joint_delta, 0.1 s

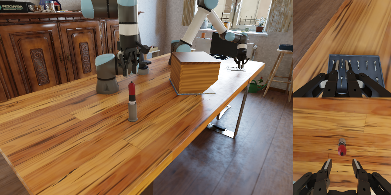R joints -42 -14 117 103 90 -46, 432 -576 246, 0 0 -100, 7 -100 0, 52. L joints -49 26 110 123 59 -115, 587 633 37, 25 -48 -84, -89 -46 0, 13. Camera 989 -1129 489, -58 69 -43, 76 64 1

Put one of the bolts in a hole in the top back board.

L500504503508501501500
